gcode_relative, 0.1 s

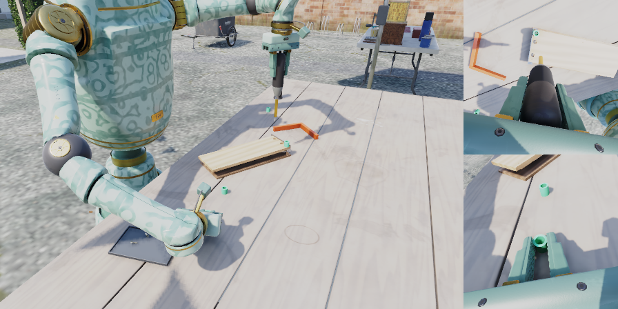R 449 -208 18, -23 85 -47, 97 26 0, 18. L 477 229 291, -1 0 -100, -57 -82 0, 36. Base. Camera 811 -804 577, -38 79 -48, 90 44 0

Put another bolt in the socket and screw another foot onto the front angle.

T1 G91 G1 X0.6 Y0.1 Z2.4 A0.0 B0.0 C0.0 S15.7
T2 G91 G1 X-2.8 Y-1.5 Z0.2 A0.0 B0.0 C0.0 S25.8
